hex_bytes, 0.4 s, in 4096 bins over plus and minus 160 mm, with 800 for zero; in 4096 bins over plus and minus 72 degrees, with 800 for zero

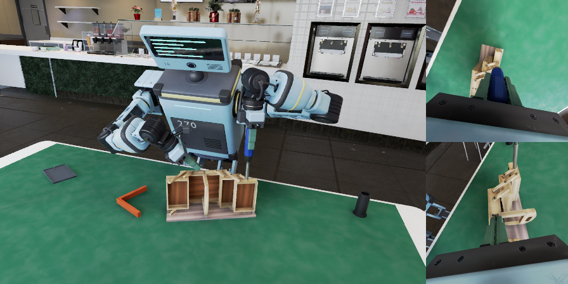R -43 462 895, 69 71 15, 22 0 -98, 2. L 133 350 855, 0 100 0, 13 0 -99, 28. Base. Camera 1386, 1 38 93, 100 -3 0

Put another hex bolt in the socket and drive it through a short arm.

7B5807899800800800FFF7FF7FC80A800800800FF4800800800
